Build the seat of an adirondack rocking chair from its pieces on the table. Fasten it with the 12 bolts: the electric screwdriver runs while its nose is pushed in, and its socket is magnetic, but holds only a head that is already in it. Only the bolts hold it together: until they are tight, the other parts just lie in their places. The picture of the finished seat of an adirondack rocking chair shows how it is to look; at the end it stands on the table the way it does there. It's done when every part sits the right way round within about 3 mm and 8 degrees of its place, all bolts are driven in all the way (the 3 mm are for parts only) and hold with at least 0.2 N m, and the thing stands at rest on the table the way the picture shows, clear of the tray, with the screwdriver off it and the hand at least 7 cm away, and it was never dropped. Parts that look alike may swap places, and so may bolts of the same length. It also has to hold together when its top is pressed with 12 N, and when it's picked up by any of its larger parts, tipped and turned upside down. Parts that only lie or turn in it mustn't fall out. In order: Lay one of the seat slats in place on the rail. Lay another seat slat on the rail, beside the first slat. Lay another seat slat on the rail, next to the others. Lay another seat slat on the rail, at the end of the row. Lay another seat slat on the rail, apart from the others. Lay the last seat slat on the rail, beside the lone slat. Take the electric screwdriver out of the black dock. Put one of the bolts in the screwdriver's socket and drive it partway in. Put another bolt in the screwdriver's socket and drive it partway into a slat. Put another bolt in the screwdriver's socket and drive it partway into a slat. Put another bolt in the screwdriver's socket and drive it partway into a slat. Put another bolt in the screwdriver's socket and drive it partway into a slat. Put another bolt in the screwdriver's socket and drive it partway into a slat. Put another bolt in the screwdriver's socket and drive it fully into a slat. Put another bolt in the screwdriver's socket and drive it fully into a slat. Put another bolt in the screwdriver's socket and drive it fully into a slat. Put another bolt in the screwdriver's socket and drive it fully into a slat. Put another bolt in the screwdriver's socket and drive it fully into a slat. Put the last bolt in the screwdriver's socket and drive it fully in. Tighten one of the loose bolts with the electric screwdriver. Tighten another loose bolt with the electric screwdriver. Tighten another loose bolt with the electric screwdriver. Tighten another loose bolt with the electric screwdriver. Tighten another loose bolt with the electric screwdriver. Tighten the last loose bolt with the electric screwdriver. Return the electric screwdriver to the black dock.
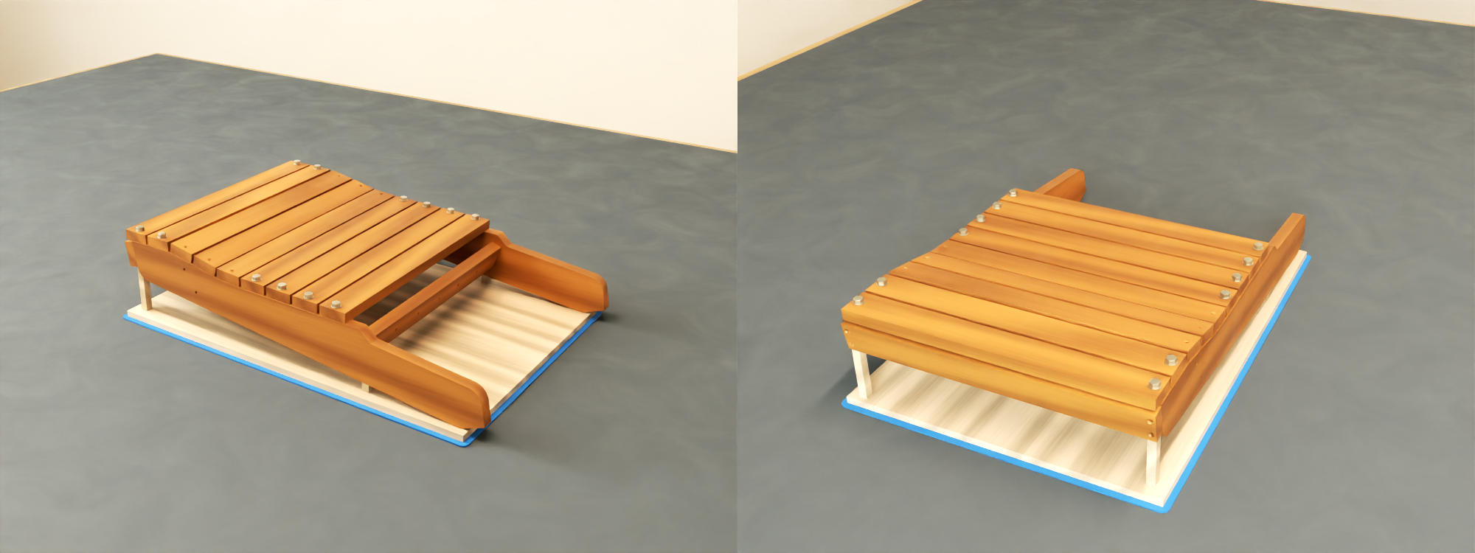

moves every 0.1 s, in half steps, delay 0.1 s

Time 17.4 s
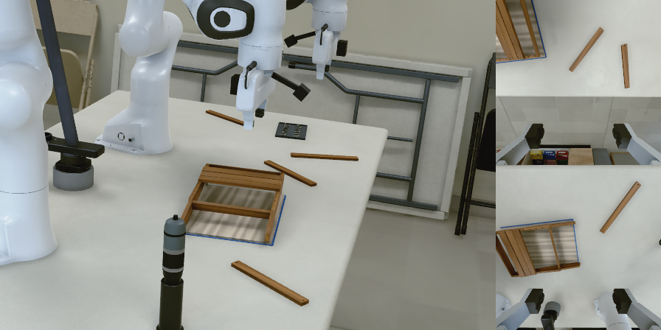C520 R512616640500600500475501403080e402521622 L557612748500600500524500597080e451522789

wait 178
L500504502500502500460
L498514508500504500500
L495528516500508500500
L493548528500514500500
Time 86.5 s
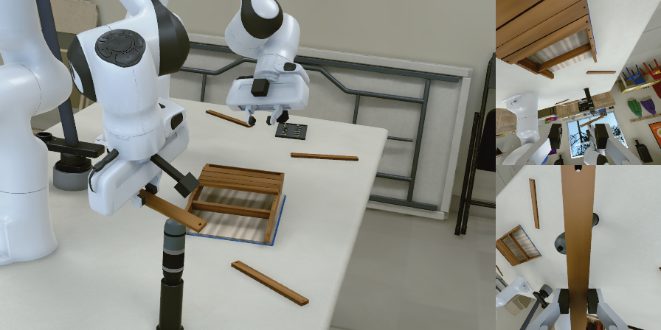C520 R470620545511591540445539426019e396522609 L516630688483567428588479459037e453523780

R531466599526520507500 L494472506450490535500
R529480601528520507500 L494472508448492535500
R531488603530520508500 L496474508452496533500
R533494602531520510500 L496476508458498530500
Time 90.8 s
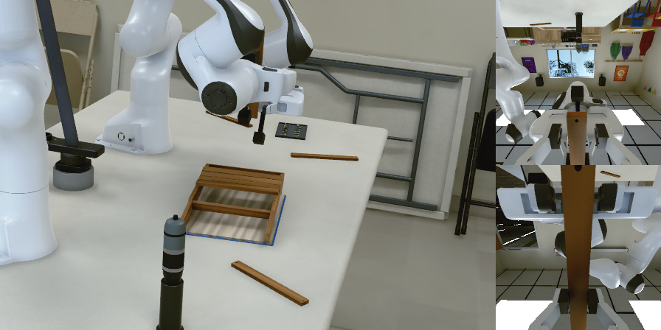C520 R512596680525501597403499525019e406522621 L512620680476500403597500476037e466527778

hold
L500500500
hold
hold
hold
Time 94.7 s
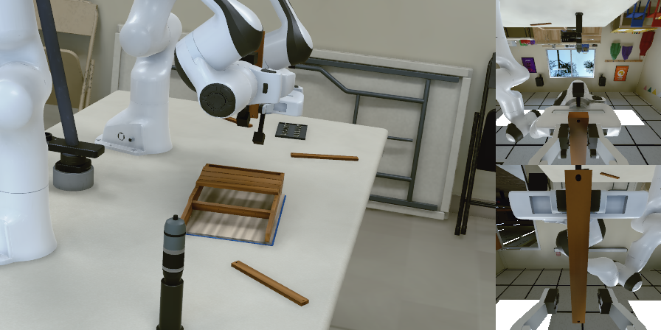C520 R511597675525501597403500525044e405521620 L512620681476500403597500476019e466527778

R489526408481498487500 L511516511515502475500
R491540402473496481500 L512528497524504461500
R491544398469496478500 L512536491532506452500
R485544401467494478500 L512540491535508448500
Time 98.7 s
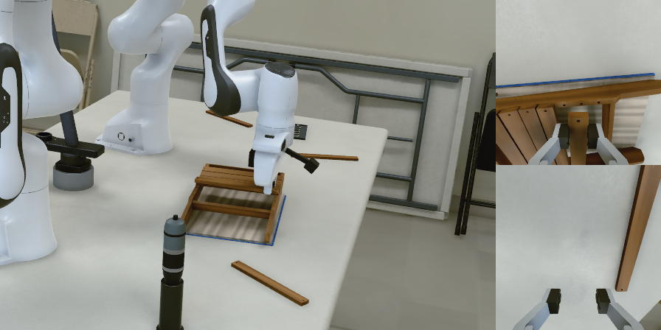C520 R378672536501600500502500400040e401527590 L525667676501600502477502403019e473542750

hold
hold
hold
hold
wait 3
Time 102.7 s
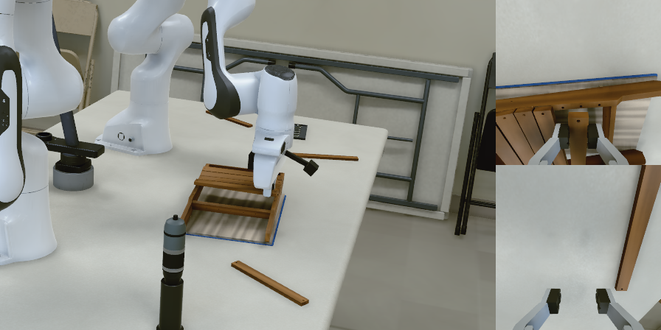C520 R378673535500600500502500400040e402527589 L525669676501600502477502403019e474543749

L500508500
L502508502
L500506504
L500506504
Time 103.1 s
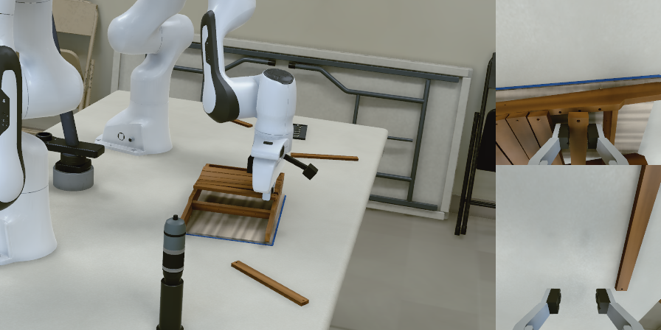C520 R378673535500600500502500400040e402527589 L525671676501600502477502403019e474544748

L500504502
L500504502
hold
L500502500
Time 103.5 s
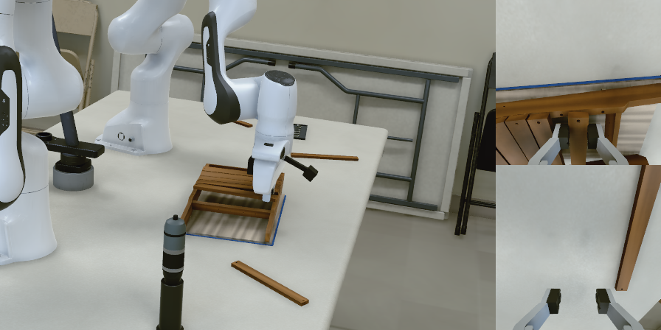C520 R378673535500600500502500400040e402527589 L525672677500600502478502403019e475545748

L500502500
hold
hold
L500502500500500498514
L500502500500500498505
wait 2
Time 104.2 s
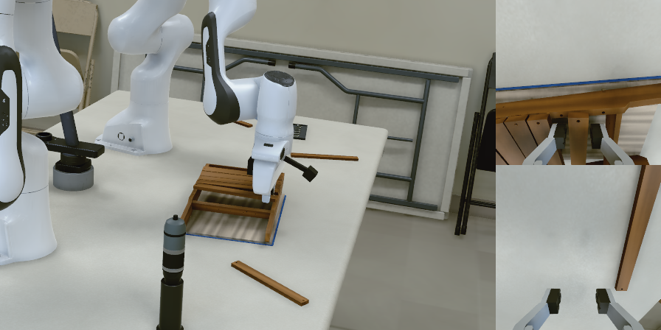C520 R378673535500600500502500400040e402527589 L525672677500600502478502403024e475545748

hold
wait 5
L500494500
L500488500
L502484496
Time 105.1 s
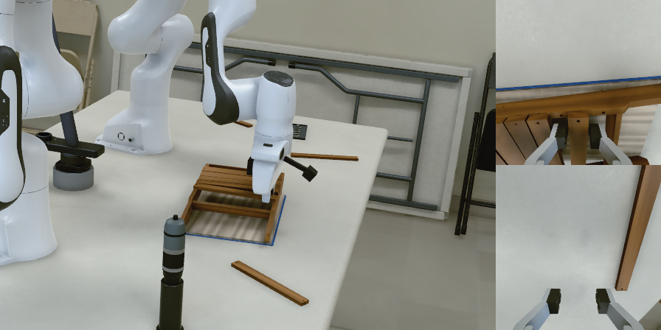C520 R378673535500600500502500400040e402527589 L525672677501600502478502403024e474545748

L501484490500498500500
L503486476498494500500
L502494460498490500500
L502506454498488500500
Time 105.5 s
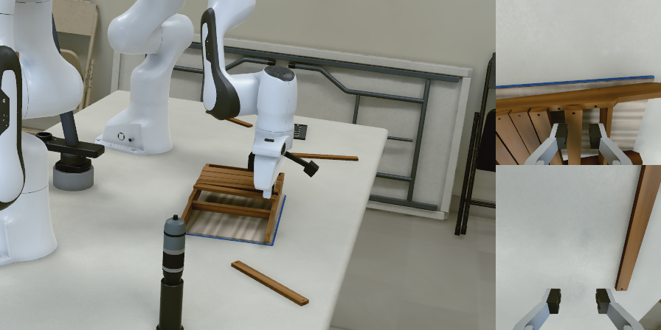C520 R378673535500600500502500400040e402527589 L525669674501600501480501402024e474544749

L500516458498490500500
L503516478498494500500
L504514500
R500500500 L505508514
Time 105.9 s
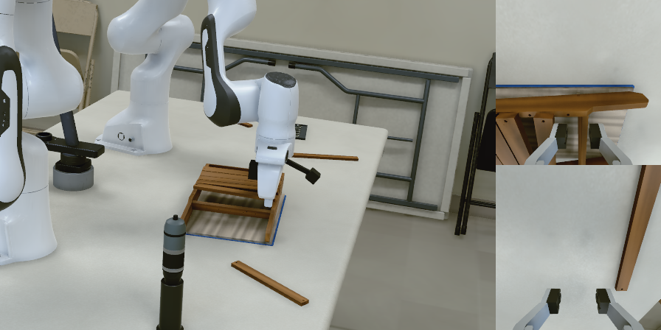C520 R378673535500600500502500400040e402527589 L525671666500600500487500401024e475548744

L501504518
L501500518
L501500518
L501500516e494494502
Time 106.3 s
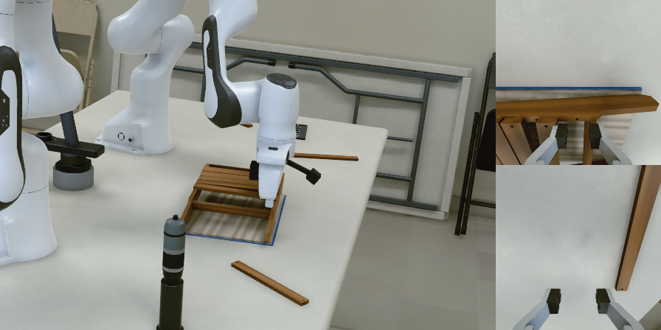C520 R378673535500600500502500400040e402527589 L526672669500600500487500401024e476548745

L503498510
L500500506
hold
hold
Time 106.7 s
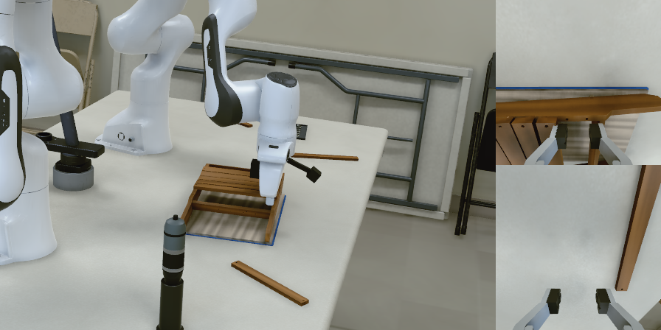C520 R378673535500600500502500400040e402527589 L526672672500600499487500401024e475547746

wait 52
R500500498500500500495
R495504488
R489508475
R482512455500498500500
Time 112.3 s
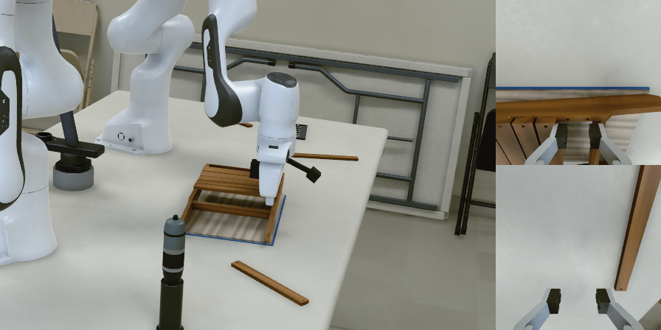C520 R377673534500600500501500400036e402528588 L526672672500600500487500401024e475547746

R477516435
R474522427
R474526431
R481530451
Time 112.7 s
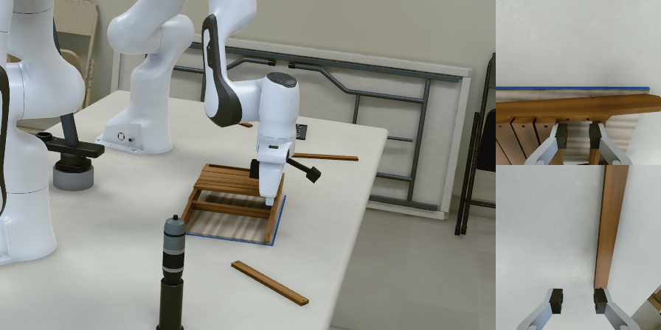C520 R373676522500600501502501400035e405533577 L526672672501600500487500401024e475547746

R489534473
R495530488
R498524496
R498516500
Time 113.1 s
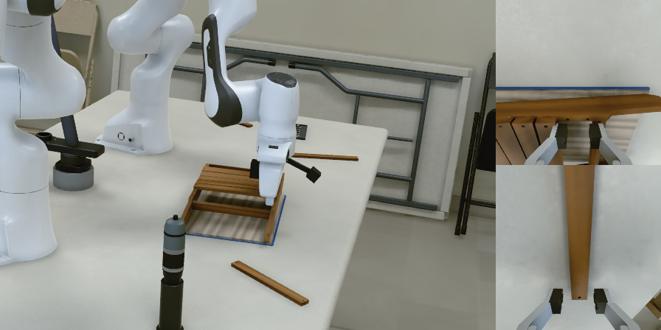C520 R370683514500600501502501400035e405540568 L526672672501600500487500401024e475547746

R498510502
hold
hold
R500500500500500500465
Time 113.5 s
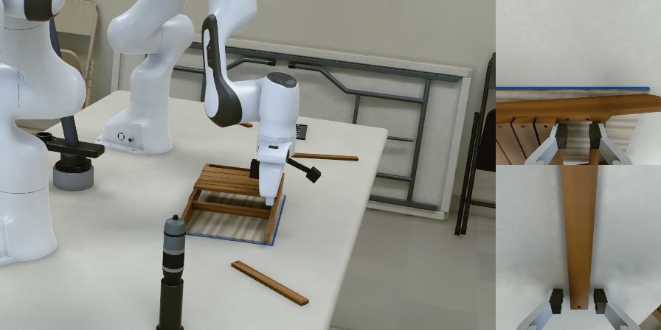C520 R370686514500600500502500400035e404542566 L526672672500600500487500401024e475547746

hold
hold
hold
hold
hold
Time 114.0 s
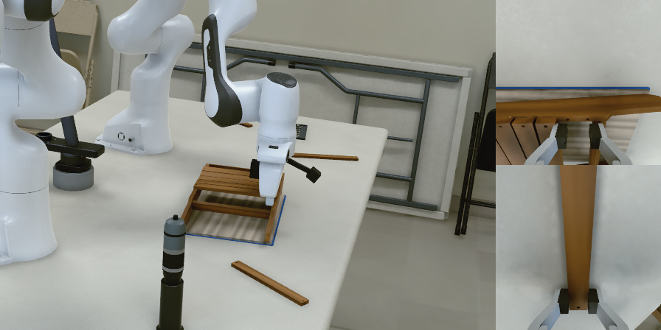C520 R370686514500600500503500400019e404542566 L526672672500600500487500401024e475547746

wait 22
R500490500 L500490496
R500478500 L499480490500500500515
R508458498 L508464500500498500500
R518438501 L517454521
R534422502 L533448550500496500500
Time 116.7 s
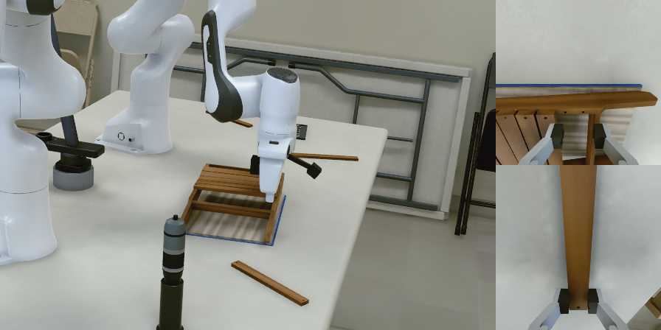C520 R370681514500600500502500400019e405539570 L526668671500600500487500401039e474545747

R550418505 L540454574500496500500
R562416505 L547468592500496500500
R566416507502500500500 L549480600500496502500
R569416508 L549492602502494502500
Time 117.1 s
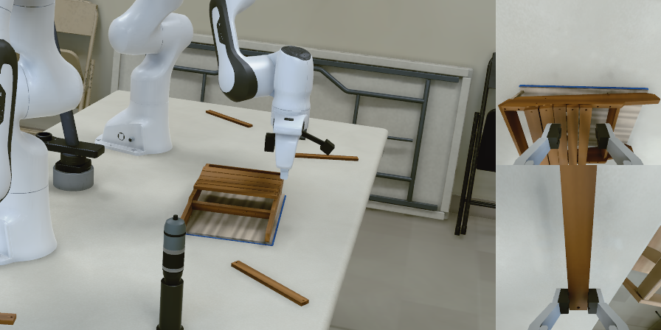C520 R380663515500600500502500400019e403527588 L535658686501600499490499401039e473538757

R569414508 L549496602500494500500
R567414509500500498500 L547500602500496500500e502488530
R562414507 L549500604502494500500
R567418509 L549500600502494500500
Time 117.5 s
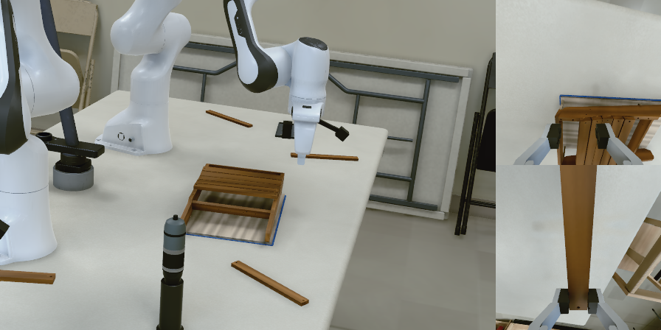C520 R395645517500600500502500400019e385522609 L546657708501600499493499400039e474534766

R573422514502500500500 L551500597500494500500
R579436524 L551500597
R588450531 L549500598500496500500
R592468539500500500500 L549500598502494500500
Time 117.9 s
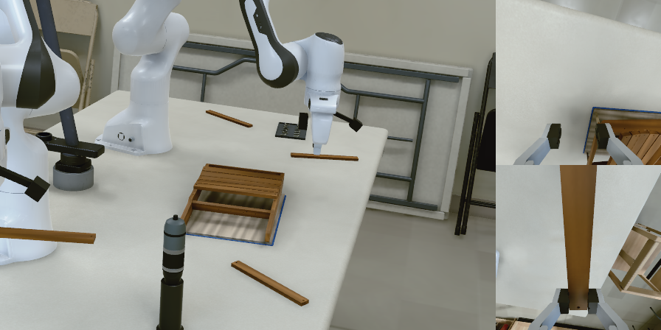C520 R411629520500600501501501400019e377523620 L557657730500600499497499400039e476533772

R592478545 L551502597502494500500
R593488551502500498500 L551508595500494500500
R593494553502500498500 L547516594500494500500
R595498555 L545528592500494500500e534520508
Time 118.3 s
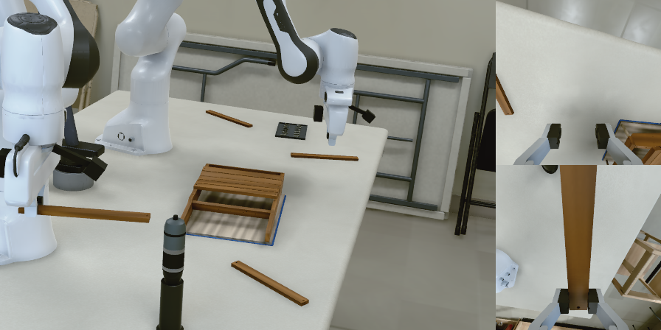C520 R430624530500600501500501400019e376524624 L568658751500600499500499400039e480534777

R599498555 L547538590
R597498555 L540548582502496500500
R593500553502500498500 L534550568
R589498557 L524540547500498498500
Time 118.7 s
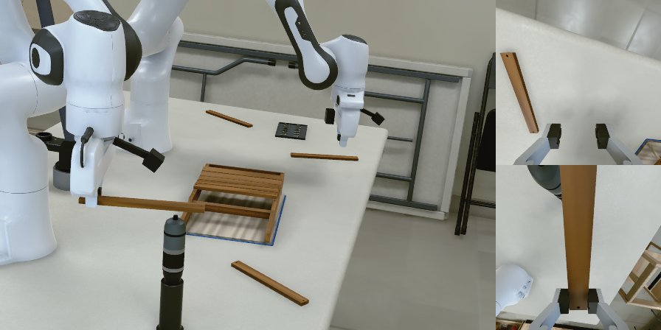C520 R451623541499600501500501400019e379523622 L578666770500600500504500400039e489539780

R585496564 L518528529500498498500
R580496572 L509514514
R574500578 L502508504
R565502587
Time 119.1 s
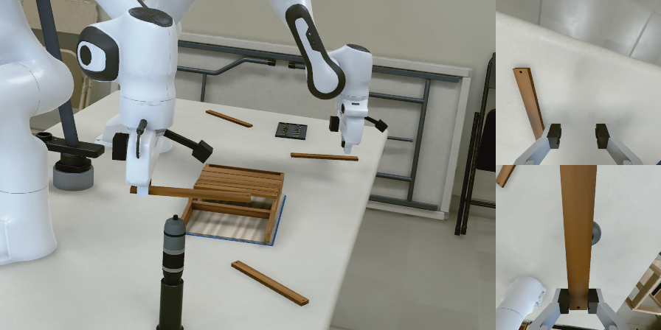C520 R469623555500600501500501400019e383522621 L582672778500600500505500400039e495544781

R553504593
R543502600
R535500602502500500500
R531498603
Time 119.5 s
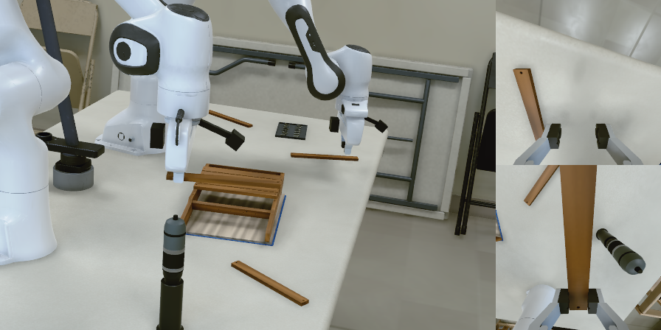C520 R481623575500600501500501400019e383522622 L582672778501600500505500400039e495544781

R529500605502500500500
R529502605
R531502605
R529502605502500498500
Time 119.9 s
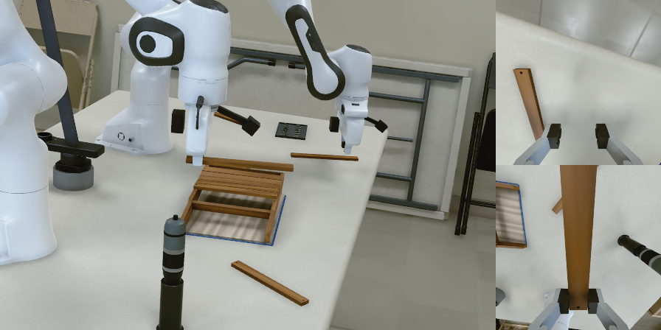C520 R487623597500600501499501400019e382522624 L582672778501600500505500400039e495544781

R527504605
R523508605
R519516605502500500500
R511526604
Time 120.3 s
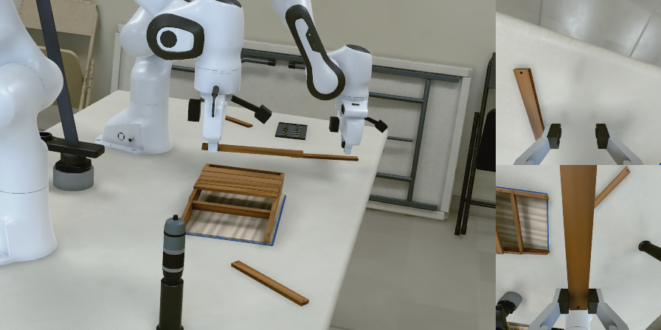C520 R493624620500600501498501400019e385522625 L582672778501600500505500400039e495544781

R503536602
R495544600
R489552595502500500500
R483560589
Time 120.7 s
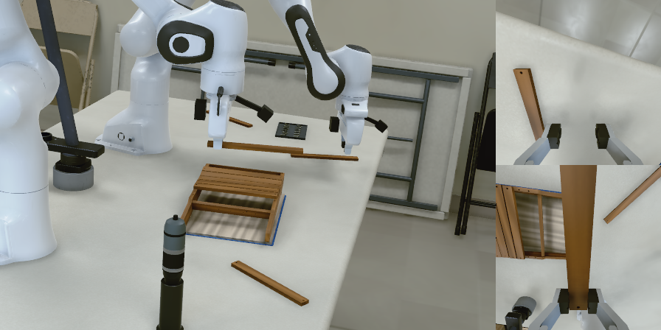C520 R494631642500600501498501400019e391521626 L582672778501600500505500400039e495544781

R476564585
R474564583502500500500
R476562581
R482554571
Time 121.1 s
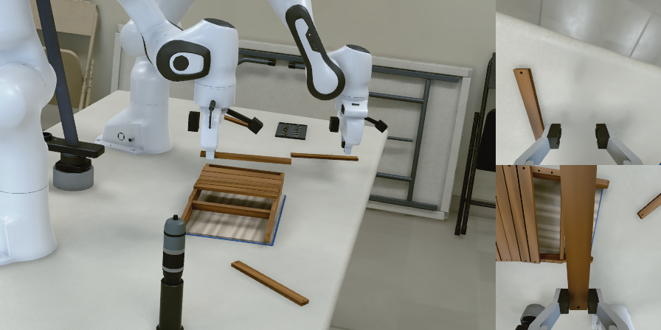C520 R490643660500600501497501400019e401522628 L582672778501600500505500400039e495544781

R485544559504500498500
R490532545
R493522528502500500500
R497512516
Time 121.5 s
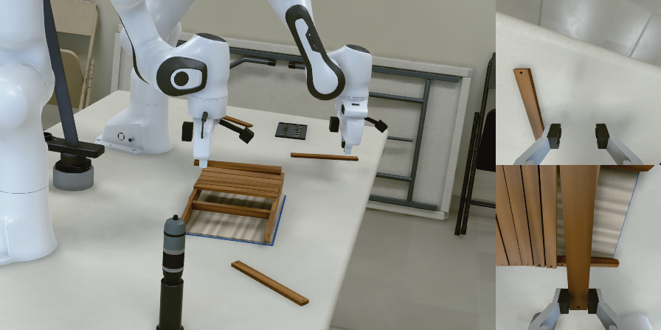C520 R486653673501600502497502400019e412523630 L582672778501600500505500400039e495544781

R499508510
R500504506
hold
hold
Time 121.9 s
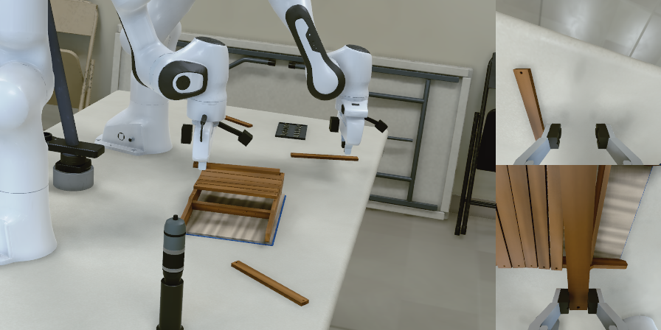C520 R486655676500600502496502400019e415524630 L582672778501600500505500400039e495544781

hold
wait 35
R500506500
R500518502
R500532502
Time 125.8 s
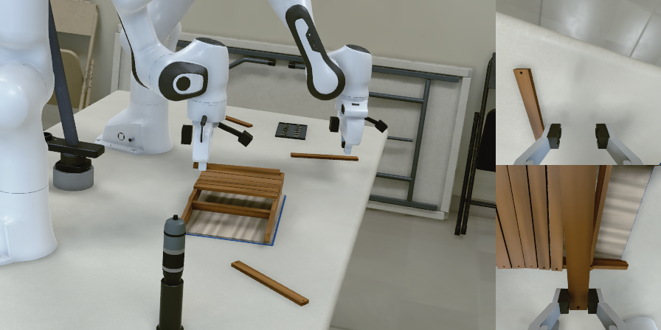C520 R486656676500600502497502400019e415524630 L582672778501600500505500400039e495544781

R498544500
R498546500
R498538502
R500524504
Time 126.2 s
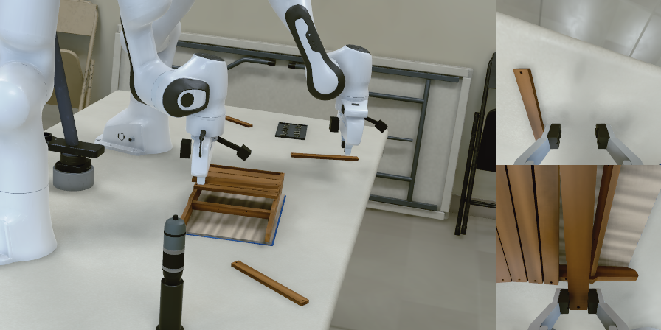C520 R486665676500600502496502400019e425527630 L582672778501600500505500400039e495544781

R500514502
R500508500
hold
R500500500
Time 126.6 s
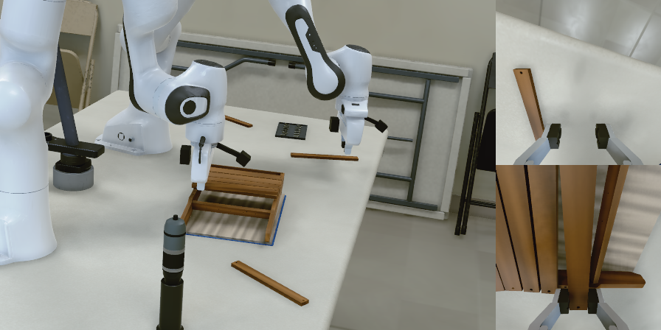C520 R486668676500600502496502400019e429529630 L582672778501600500505500400039e495544781

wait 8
R500504498
R502512498
R502516498
R500516498
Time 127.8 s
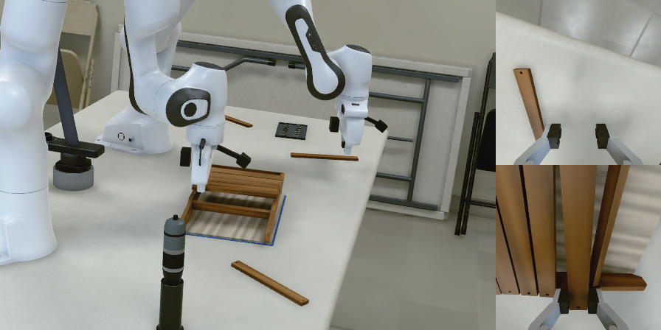C520 R486669676500600502497502400019e430529631 L582672778501600500505500400039e495544781

R500512498
R500510500
R500506502
R500504504
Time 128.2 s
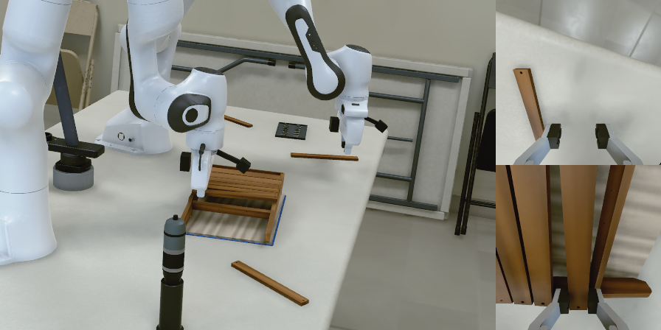C520 R486672676500600502496502400019e433531631 L582672778501600500505500400039e495544781

R500502504
R500504502
hold
hold
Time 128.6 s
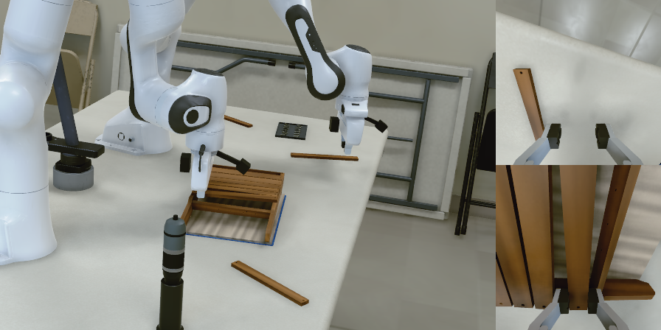C520 R486673677500600502496502400019e434531631 L582672778501600500505500400039e495544781

hold
hold
hold
R500500500500502500515
R500500500500502500505
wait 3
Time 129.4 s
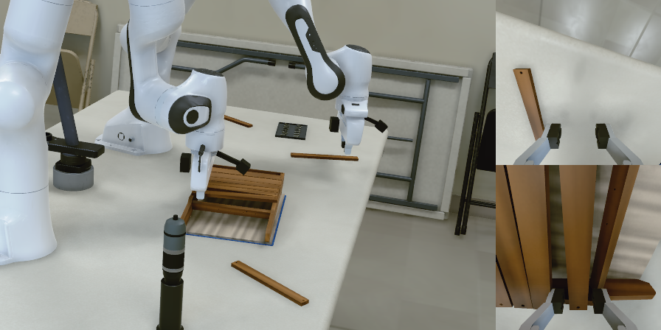C520 R486673676500600502496502400025e434531631 L582672778501600500505500400039e495544781

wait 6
R500492500
R500486498
R498482494
R495482486500502500500
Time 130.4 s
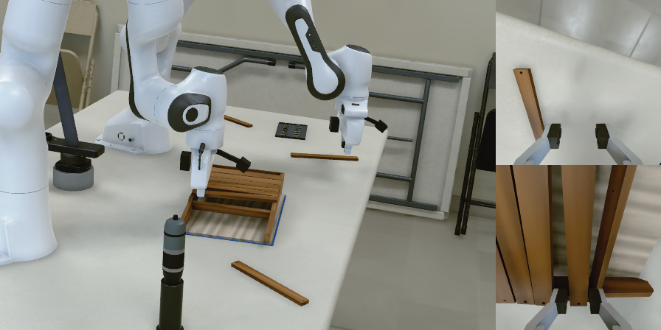C520 R486671676500600502496502400024e433530631 L582672778501600500505500400039e495544781

R491490472498508500500
R488498459498512502500
R486508457498512502500
R488512465498510500500
